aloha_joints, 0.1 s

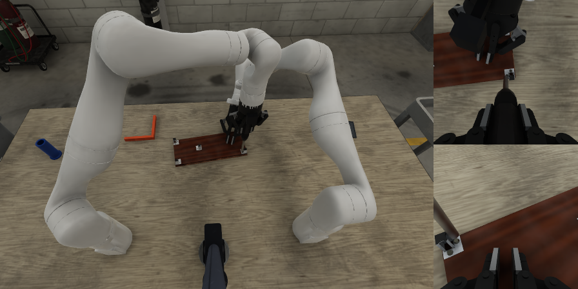R joints 4 72 -24 61 -8 91 142, 443 -94 39, -74 27 -61, 34 94 0, 13. L joints 46 42 -19 69 13 71 -64, 386 -138 190, 0 0 -100, 0 -100 0, 28. Camera -90 -4 813, 55 -3 -84, -5 -100 0
[0.798, 0.738, -0.324, 1.196, 0.229, 1.242, -1.112, 0.33, 0.061, 1.257, -0.427, 1.071, -0.137, 1.589, 2.481, 0.15]

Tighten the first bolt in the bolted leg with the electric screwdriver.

[0.799, 0.743, -0.323, 1.201, 0.230, 1.232, -1.114, 0.00, 0.061, 1.257, -0.427, 1.073, -0.136, 1.585, 2.481, 0.15]
